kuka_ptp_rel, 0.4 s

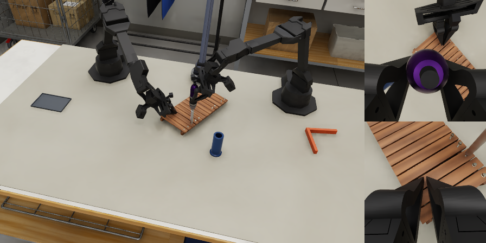R joints 42 29 96 48 57 -106, 325 -63 35, -32 55 -77, 87 50 0, 4. L joints 52 21 77 11 59 -27, 366 21 163, 11 -42 -90, -97 -26 0, 30. Camera 1261 138 887, -72 -12 -69, -21 98 4

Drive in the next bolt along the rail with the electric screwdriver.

L: GRIP(25.1)
